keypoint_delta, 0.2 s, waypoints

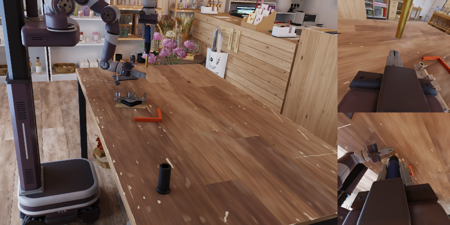R -88 327 1727, 1 100 2, 99 0 -15, 34. L -104 545 1728, 97 20 -16, -16 -2 -99, 3. Base. Camera 1426, 3 40 91, 100 -7 0

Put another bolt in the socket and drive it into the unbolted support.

R500501500509499498489499501 L503499490502498503501498494 B500500500
